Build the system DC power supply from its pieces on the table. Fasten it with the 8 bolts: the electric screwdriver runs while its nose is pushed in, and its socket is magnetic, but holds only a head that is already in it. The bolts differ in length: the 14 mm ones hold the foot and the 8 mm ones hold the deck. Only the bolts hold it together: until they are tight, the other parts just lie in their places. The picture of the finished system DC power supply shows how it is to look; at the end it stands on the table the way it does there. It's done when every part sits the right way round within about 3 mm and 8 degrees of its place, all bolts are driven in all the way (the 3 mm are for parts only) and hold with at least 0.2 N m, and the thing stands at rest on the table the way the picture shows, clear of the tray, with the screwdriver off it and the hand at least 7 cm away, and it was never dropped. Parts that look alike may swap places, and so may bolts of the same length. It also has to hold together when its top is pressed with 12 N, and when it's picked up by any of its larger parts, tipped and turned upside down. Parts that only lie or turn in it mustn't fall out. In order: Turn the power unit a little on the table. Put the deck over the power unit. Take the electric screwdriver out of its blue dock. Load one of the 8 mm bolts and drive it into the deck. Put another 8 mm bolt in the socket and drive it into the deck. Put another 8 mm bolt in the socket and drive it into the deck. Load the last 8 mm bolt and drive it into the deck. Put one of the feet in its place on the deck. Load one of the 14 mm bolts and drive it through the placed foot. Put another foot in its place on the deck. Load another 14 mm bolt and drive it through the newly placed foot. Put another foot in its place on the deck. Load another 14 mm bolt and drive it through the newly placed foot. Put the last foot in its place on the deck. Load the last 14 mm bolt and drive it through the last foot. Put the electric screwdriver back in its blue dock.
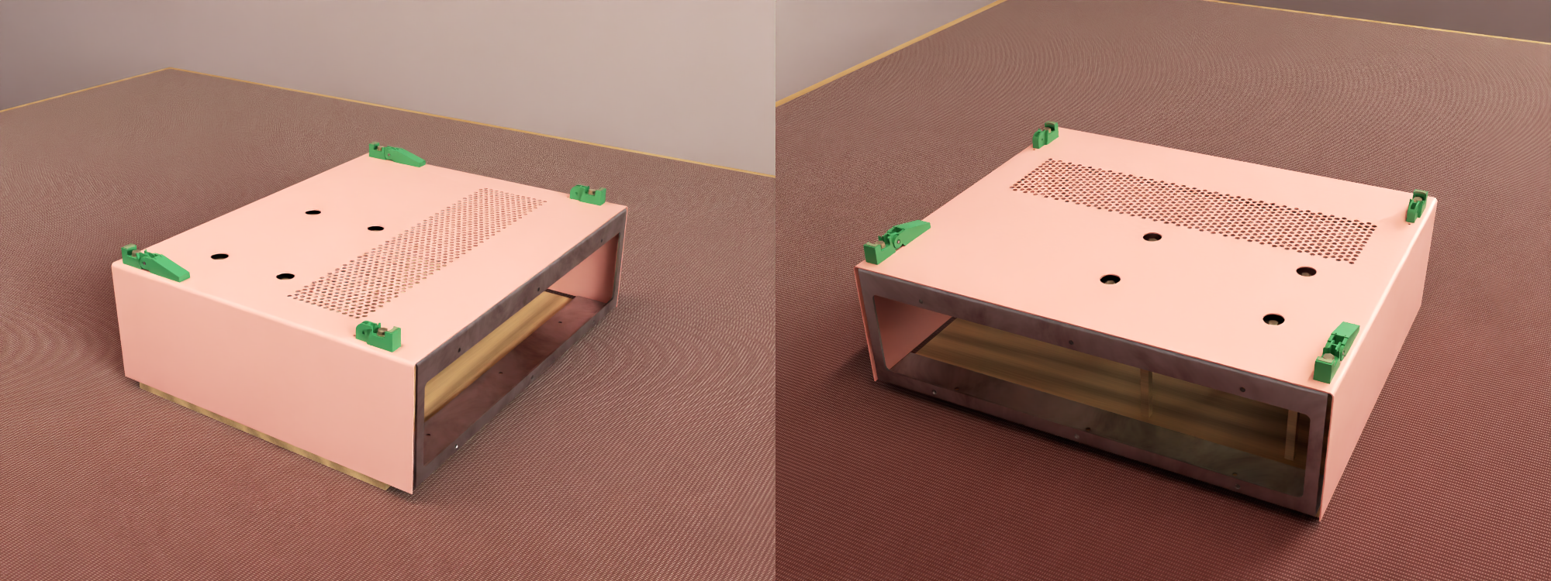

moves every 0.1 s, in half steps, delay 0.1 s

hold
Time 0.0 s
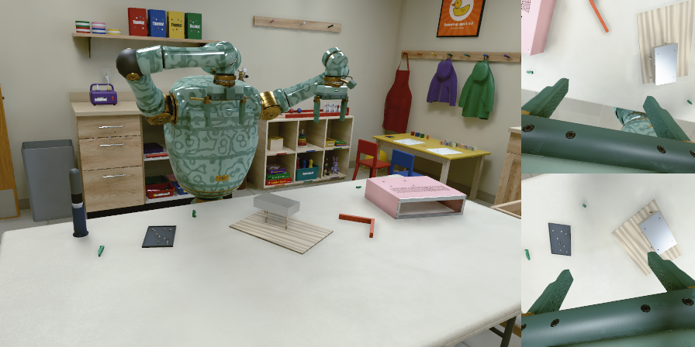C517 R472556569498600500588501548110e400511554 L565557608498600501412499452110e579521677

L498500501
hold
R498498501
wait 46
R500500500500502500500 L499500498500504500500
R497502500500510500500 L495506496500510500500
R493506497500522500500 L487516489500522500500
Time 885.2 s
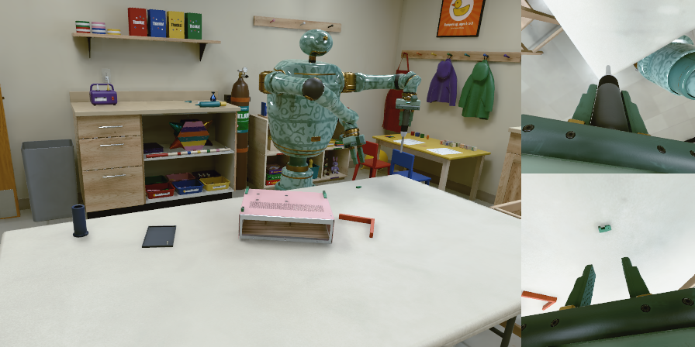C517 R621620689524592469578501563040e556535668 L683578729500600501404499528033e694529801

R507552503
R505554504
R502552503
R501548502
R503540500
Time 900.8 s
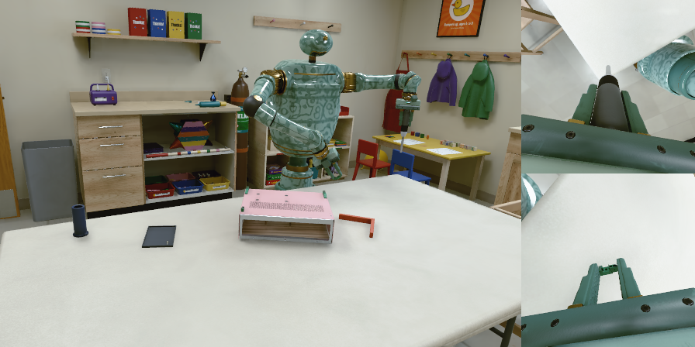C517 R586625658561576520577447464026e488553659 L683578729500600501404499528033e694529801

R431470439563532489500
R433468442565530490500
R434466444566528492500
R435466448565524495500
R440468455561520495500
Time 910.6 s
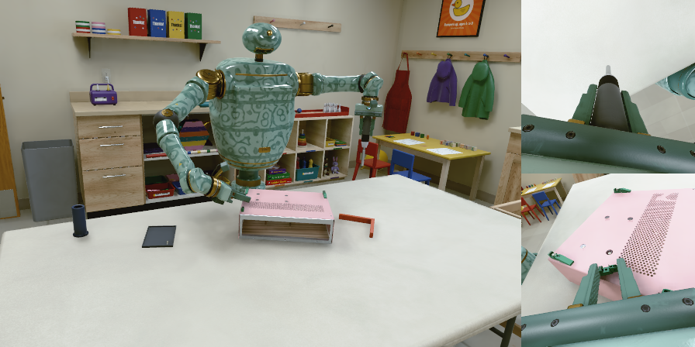C517 R491621565579540547551500414026e415562594 L616578658500600501404499528033e627529730

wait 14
R498500501
R497500500
hold
R498500501500500500515
R500500500500500500509
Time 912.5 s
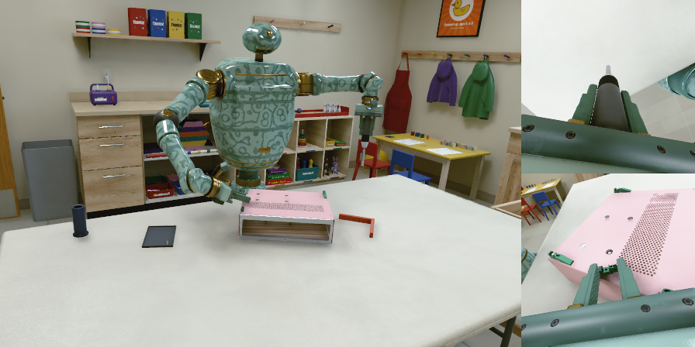C517 R491621565579540547551500414038e415562594 L616578658500600501404499528033e627529730

hold
hold
R498498501498500501500
R500496500498500504500
R500496500494500512500
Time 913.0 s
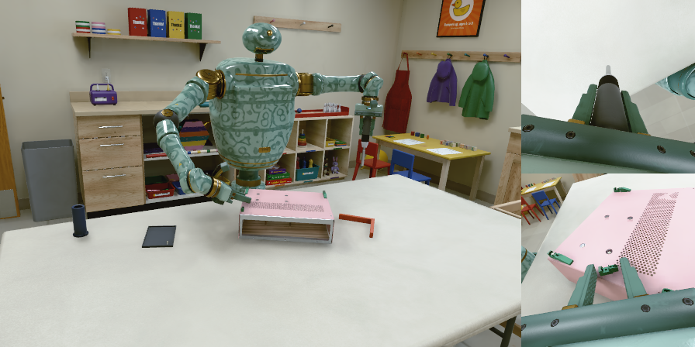C517 R491621565578541547551500414035e415561594 L615578658500600501404499528033e627529730

R500496500486500522500
R501498502479500532500
R500500503475500543500
R500502503472500547500
R498502501472500550500
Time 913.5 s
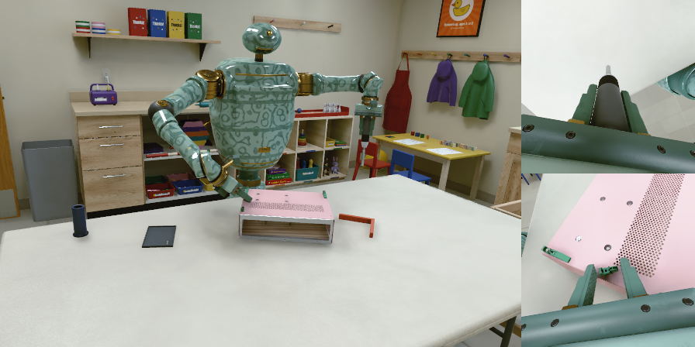C517 R492621565561571536551500414035e411551593 L615578658500600501404499528033e627529730

R500502500470500551500
R500502500470500551500
R500504500472500550500
R497504500472500550500e558454475
R496504498474500546500
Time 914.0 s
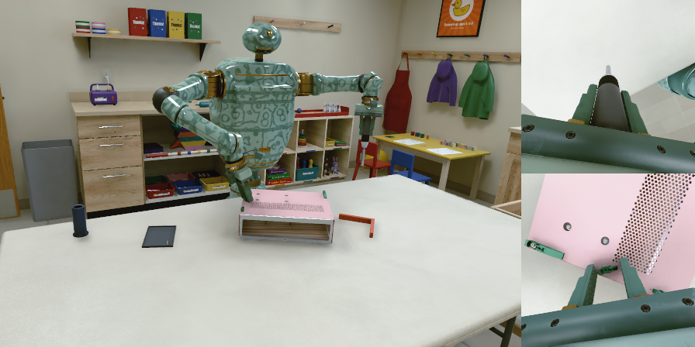C517 R492622566522597514551501414035e420539587 L615578658500600501404499528033e627529730

R496504498478500538500
R497504500484500526500
R498506501492500516500
R498506501
R498504501498500501500
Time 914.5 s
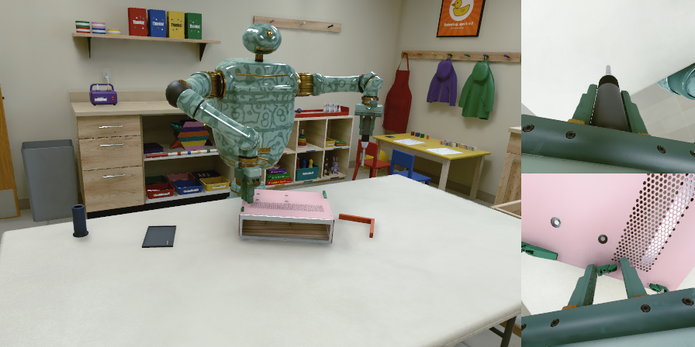C517 R492623565501600502551501414035e430535584 L616578658500600501404499528033e627529730

hold
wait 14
R500500503
R500496503
hold
R500498503
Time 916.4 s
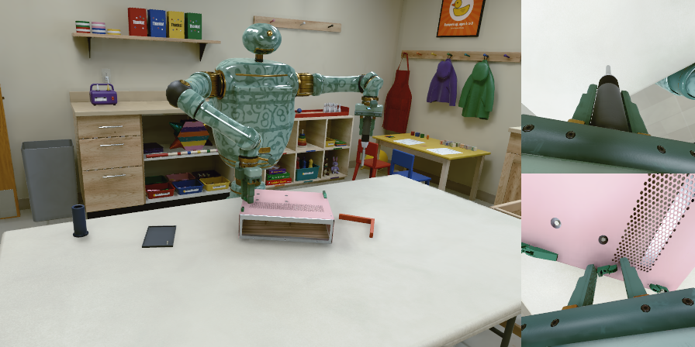C517 R492623566501600502551501414035e430535584 L616578658500600501404499528033e627529730

hold
R500502500
R500502500
hold
hold
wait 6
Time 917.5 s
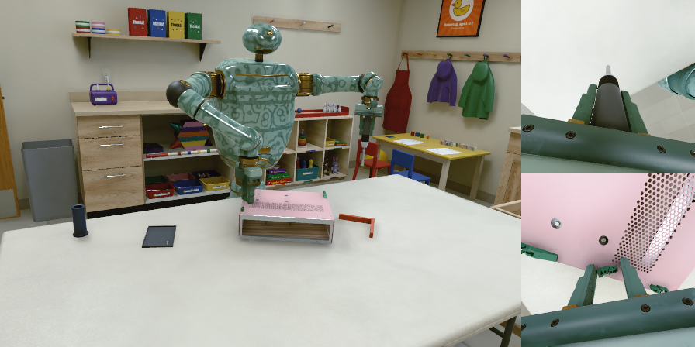C517 R492623566501600502551501414035e430535584 L616578658500600501404499528033e627529730

hold
R498502501
R498504501
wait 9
R500502503
R500502503500500500492
hold
R498502501
hold
R498502501500500500490
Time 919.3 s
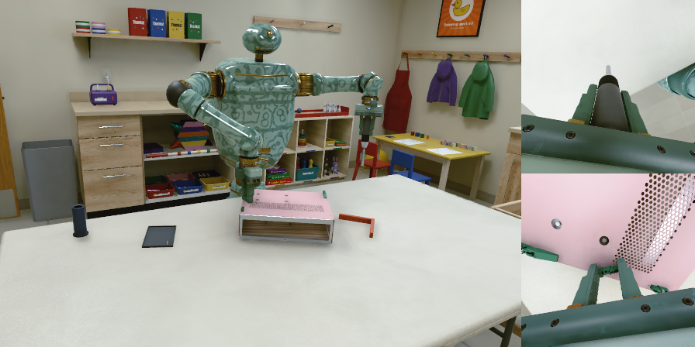C517 R492623566501600502551501414027e430535584 L616578658500600501404499528033e627529730

R498502501500500500490
R498502501500500500490
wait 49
R498498501
R498492501
R500486500500506500500
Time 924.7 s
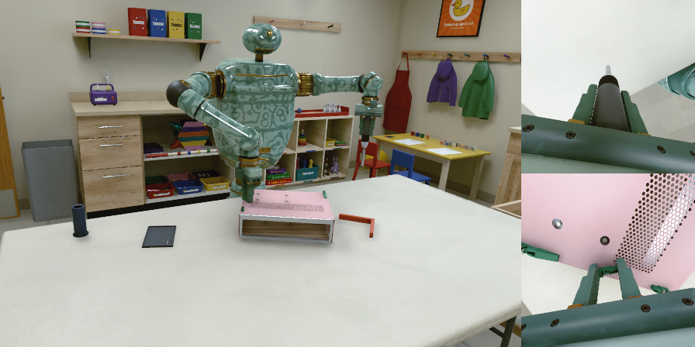C517 R492623566501600502551501414027e430535584 L616578658500600501404499528033e627529730

R502478499500516500500
R505474494500528500500
R511478487500548500500
R514486485500564500500
R514490482500576500500
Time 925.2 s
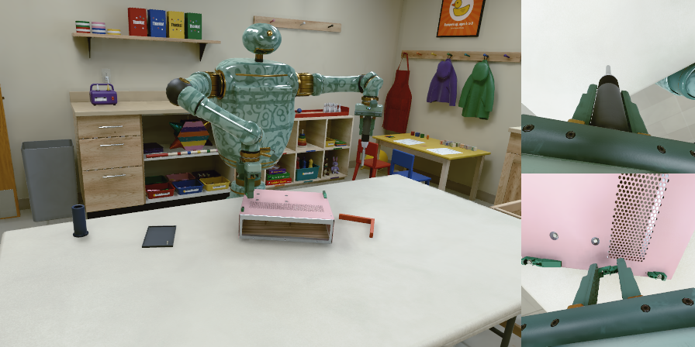C517 R494618563501600502519501402027e431534584 L616578658500600501404499528033e627529730

R515492479500580500500
R515494479498582501500
R514496482498584501500
R514498482499584498500
R514498482499582498500
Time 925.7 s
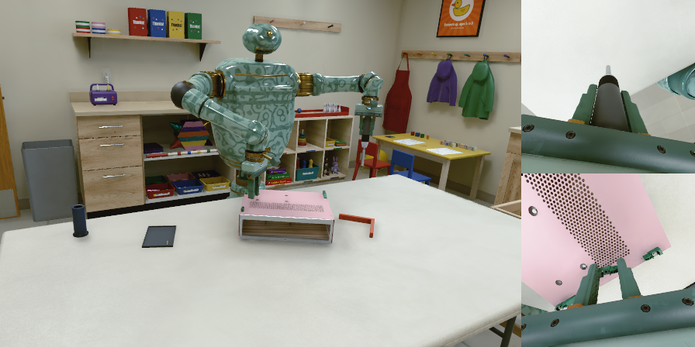C517 R497616558502600500445501416027e434536584 L616578658500600501404499528033e627529730

R514498482500582500500
R514498482500584500500
R514498482498584501500
R514498482498582501500
R514496482500582500500
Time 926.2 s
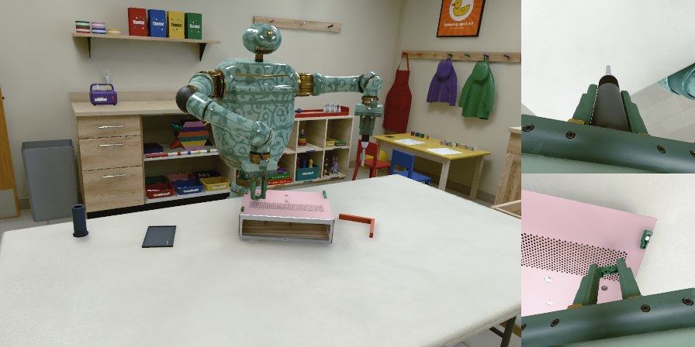C517 R501616554501600499403501478027e439540584 L616578658500600501404499528033e627529730

R516496481499584498500
R515496479499584498500
R516496478500584500500e526502501
R516496481500584500500
R515496484498582501500
